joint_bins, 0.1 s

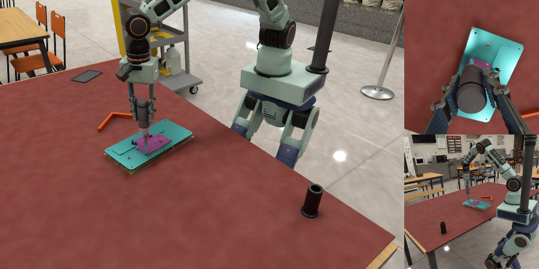R joints -6 39 -30 86 18 59 121, 571 -148 186, 1 -5 -100, 53 -85 5, 36. Torso joints 331. Base. Camera 1084 533 671, -63 -54 -56, -65 76 -1

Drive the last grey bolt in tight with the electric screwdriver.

133 130 130 124 131 133 125 37 128 128 128 128
